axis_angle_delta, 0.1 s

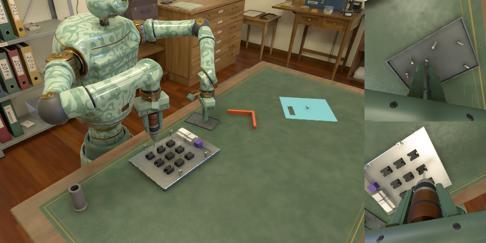R 474 -237 202, 1 0 -100, -57 -82 0, 38. L 519 139 31, -1 -1 -100, -66 75 0, 7. Base. Camera 930 -903 775, -38 73 -57, 89 45 -1

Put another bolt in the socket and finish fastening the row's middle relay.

right position: 0.0 0.0 0.1; gripper: 2.8
left position: 0.0 0.1 -0.4; gripper: 0.8
